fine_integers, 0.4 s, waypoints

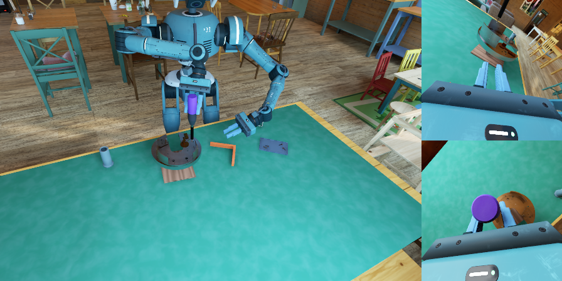R 593 -68 336, 53 -18 -83, -33 -95 0, 35. L 514 108 142, 25 -92 -29, -91 -33 25, 17. Base. Camera 1368 -167 876, -73 17 -66, 18 98 6
59345,-6767,33580,28720,-4801,8807,3460,51351,10788,14191,17456,-10030,10612,1715,0,0,0

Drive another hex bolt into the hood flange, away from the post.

63537,-13640,32438,29554,-1848,9313,66,50843,16243,12456,20907,-5872,6323,1715,0,-3,0
